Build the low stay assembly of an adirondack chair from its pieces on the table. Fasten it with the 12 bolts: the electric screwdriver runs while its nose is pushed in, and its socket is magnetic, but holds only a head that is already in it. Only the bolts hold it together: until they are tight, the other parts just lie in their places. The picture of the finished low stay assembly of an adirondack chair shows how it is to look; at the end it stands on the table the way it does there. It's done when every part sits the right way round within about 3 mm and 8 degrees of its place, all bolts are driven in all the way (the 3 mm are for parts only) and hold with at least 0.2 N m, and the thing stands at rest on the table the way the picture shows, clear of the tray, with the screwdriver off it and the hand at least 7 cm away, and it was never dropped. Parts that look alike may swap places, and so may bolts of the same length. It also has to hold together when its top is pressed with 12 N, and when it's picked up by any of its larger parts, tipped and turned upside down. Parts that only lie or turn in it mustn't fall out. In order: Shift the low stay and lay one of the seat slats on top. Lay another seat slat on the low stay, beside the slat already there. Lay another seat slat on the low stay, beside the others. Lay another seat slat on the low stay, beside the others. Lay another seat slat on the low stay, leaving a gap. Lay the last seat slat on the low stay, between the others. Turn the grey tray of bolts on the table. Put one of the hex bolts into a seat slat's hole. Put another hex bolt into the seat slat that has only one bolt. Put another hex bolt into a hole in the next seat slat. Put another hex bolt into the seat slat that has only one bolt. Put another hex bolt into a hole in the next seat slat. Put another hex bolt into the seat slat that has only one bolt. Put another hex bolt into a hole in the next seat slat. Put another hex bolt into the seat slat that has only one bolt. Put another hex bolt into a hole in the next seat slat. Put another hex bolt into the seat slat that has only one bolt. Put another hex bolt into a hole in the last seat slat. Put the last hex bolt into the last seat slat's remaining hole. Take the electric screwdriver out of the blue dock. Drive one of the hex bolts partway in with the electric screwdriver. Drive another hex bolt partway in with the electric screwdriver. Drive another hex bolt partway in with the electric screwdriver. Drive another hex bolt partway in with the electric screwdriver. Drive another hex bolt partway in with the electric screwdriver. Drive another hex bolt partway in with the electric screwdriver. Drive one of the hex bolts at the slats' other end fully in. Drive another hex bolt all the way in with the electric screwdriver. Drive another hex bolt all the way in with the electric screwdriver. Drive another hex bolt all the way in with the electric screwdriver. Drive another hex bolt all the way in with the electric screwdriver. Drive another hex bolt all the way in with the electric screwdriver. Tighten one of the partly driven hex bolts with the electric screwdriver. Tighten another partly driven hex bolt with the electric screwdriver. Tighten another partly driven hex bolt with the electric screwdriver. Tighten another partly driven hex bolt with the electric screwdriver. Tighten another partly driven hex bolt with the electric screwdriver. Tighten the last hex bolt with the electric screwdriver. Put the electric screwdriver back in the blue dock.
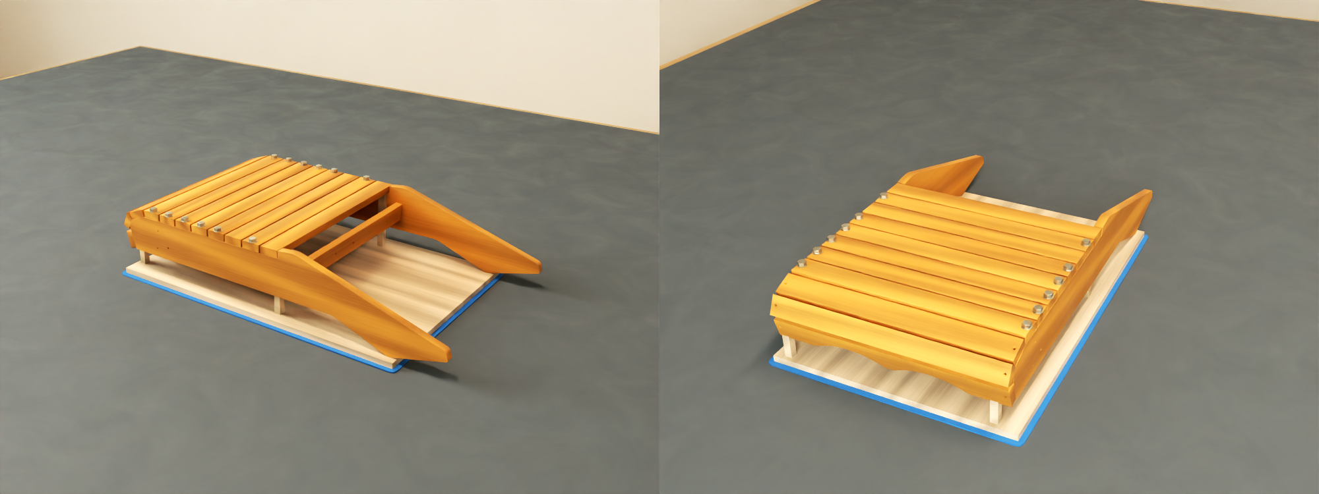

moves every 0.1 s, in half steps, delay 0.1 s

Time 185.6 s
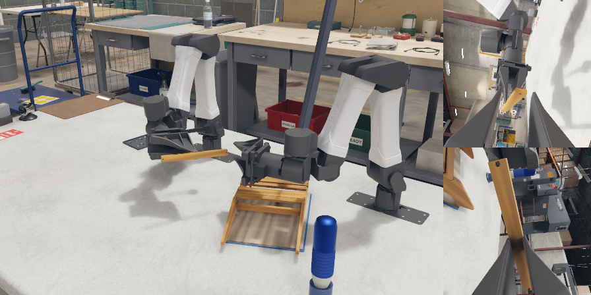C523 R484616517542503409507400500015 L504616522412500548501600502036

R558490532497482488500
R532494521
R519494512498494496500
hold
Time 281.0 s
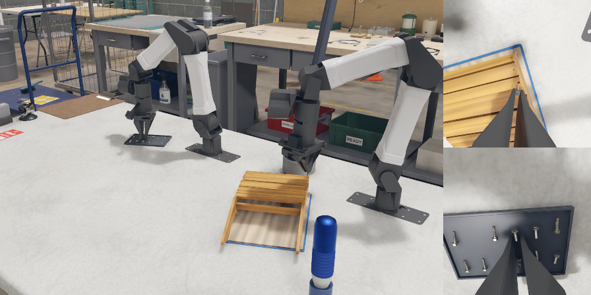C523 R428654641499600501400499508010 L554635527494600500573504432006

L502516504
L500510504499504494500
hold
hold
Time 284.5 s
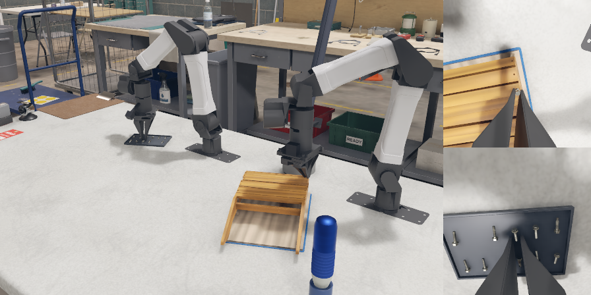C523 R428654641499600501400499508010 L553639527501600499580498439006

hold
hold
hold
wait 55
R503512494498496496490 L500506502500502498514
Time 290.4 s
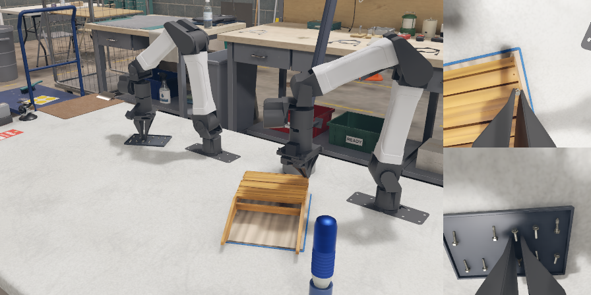C523 R428654641499600501400499508010 L553639527501600499579499438006

L500502502500500500510
R505512493 L500500502500498500500
hold
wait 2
R503500494498496496500
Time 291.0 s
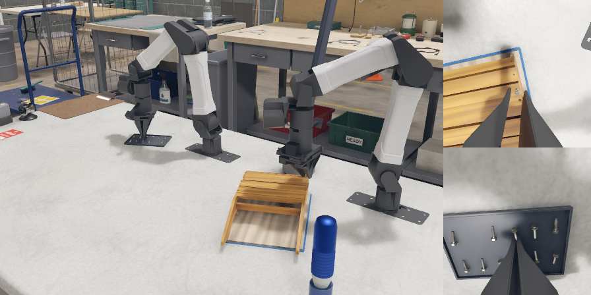C523 R427654641499600501400499508001 L553639527501600499579499439016

R501478492500496500500
R496458480498492502500 L498496500500498504500
R490444461494488505500 L496488500501498508500
R477432436491482509500 L496482500501498512500
R464426407487474515500 L494476503501500514500
R461432375484464516500 L492472501500500516500
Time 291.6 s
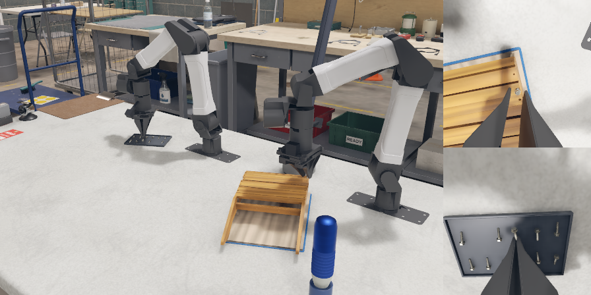C523 R427651638500600500400500504001 L553638527501600499579499439016

R462440349477458514500 L490470501
R471446334475454513500 L474470501497496514500
R481448329475452511500 L446470502496492521500
R495448332473452509500 L412464505495486531500
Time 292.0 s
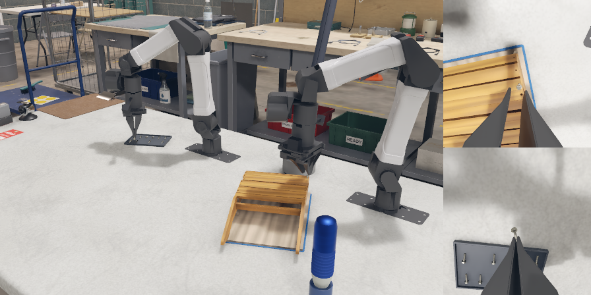C523 R422645620496600493401494484001 L553636527496600500579503439016

R509446334473452509500 L378462510494484543500
R524444339473454507500 L351460517496480555500
R538446343472454505500 L333456523496478563500
R551444346472454503500 L328450526499476568500
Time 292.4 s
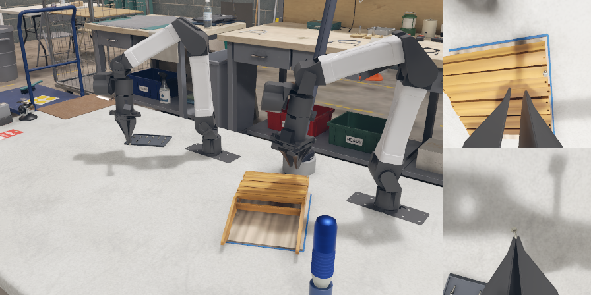C523 R424640595498598480410489457001 L540631529480598498581515443016

R561444351472452501500 L330446527503476572500
R574446358472452499500 L338450529507474570500
R585446363474452497500 L352462529509474565500
R595444368473452495500 L361470532510476563500
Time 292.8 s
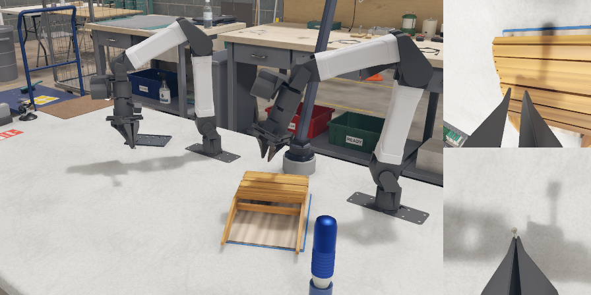C523 R431637577504596472422485440001 L524627532457590496579535449016

R604442375473452495500 L369472533514476563500
R611440384473452493500 L379476536516478561500
R622438395473452491500 L387474536518478558500
R631436406473452489500 L397472537518480554500
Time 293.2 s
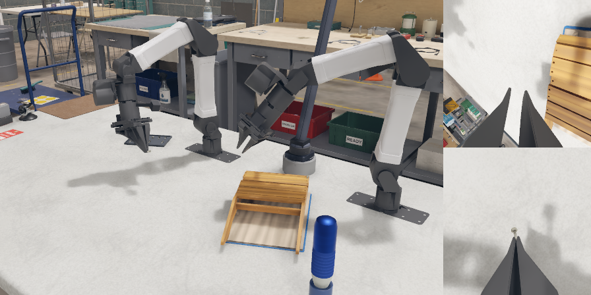C523 R445632559515593465439481423001 L507622537435576496570558458016

R638436418475452487500 L417476533517484547500
R646438431476452484500 L442490524
R649442443478452482500 L469508515508492517500
R644450457482454482500 L487518509
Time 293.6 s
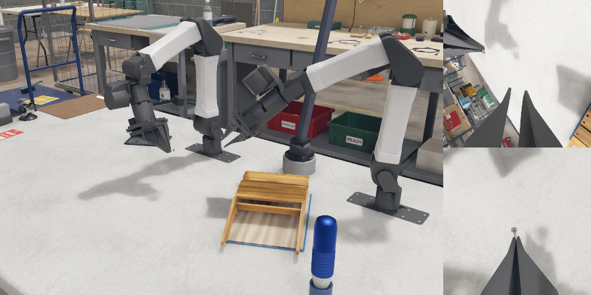C523 R464627547529588463460476412001 L496619542421561497559574467016

R632458470486460481500
R605468483490470485500 L498522504500496498500
R574476492493480489500
R544482498495490492500
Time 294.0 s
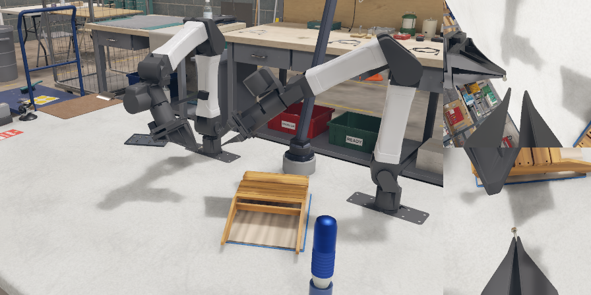C523 R484623541544583467481473406001 L495619543419558497556577469016

R526486501
L498516502500498498500
hold
hold
hold
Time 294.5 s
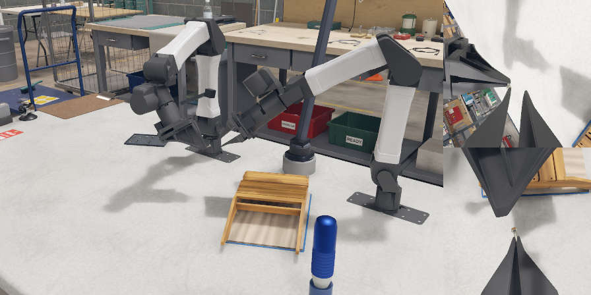C523 R487623541546583467483472405001 L495619543419558496556577470016

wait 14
L488504501500500502500
L472490499501502506500
L464486498501502508500
L459484496
L457480496
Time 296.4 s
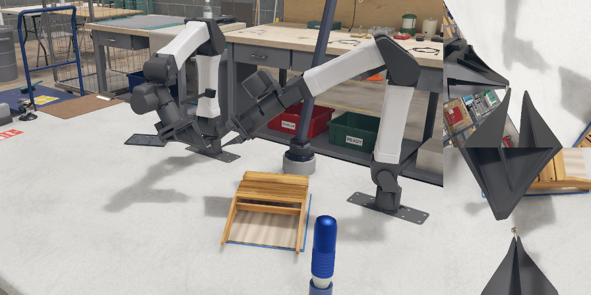C523 R487623541546583467483472405001 L494621542419559496557576469016

L459476494503502510500
L463480496
L468486497
L472488499
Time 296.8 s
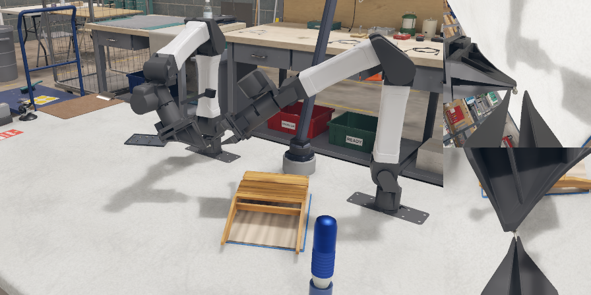C523 R487623541546583467483472405001 L490620541418557496556578470016

L474490499
L476488498
hold
hold
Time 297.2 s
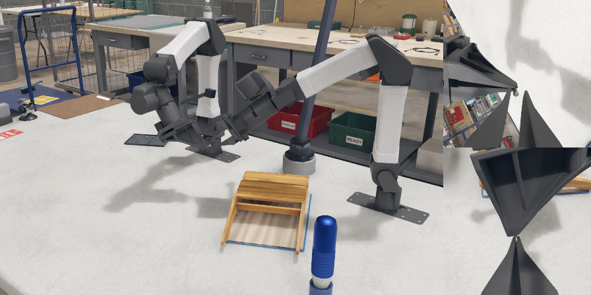C523 R487623541546583467483472405001 L489620541418557497556578470016

hold
hold
hold
hold
L482486500501502506500
hold
hold
L484486500
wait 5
L484488502501502506490
hold
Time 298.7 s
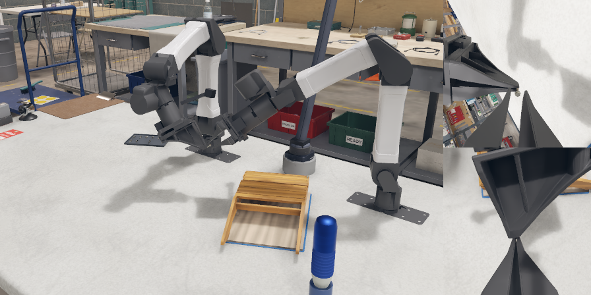C523 R487623541546583467483472405001 L488620541418557497555578470016

hold
L484486502
hold
L484486502501502506497
hold
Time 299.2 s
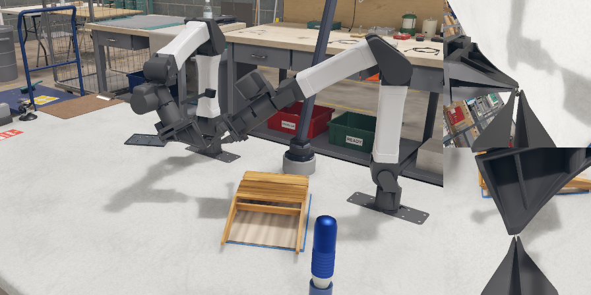C523 R487623541546583467483472405001 L488620541418557497555578470006

L484486502501502506505
hold
hold
hold
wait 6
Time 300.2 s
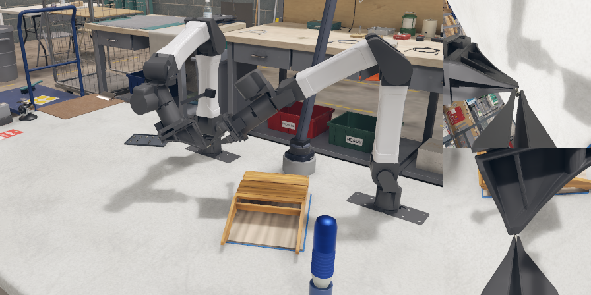C523 R487623541546583467483472405001 L488620541418557497555578470006

hold
hold
R512490503500500496515
hold
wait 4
